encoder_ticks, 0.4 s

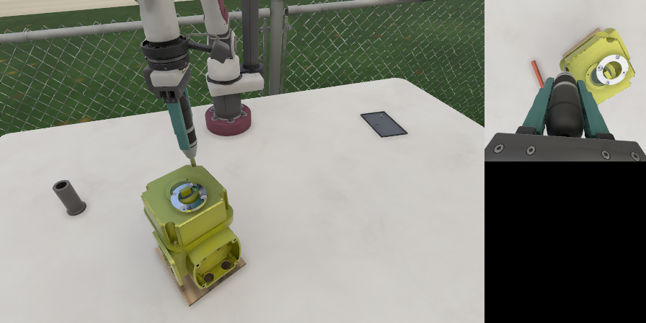R joints 19 30 72 -27 94 60, 433 -144 267, 1 2 -100, 95 -30 0, 35. Camera 866 -125 561, -74 15 -65, 22 97 -4
2264,2387,2862,1736,3117,2729,35

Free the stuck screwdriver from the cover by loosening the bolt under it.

2256,2394,2854,1727,3125,2733,0
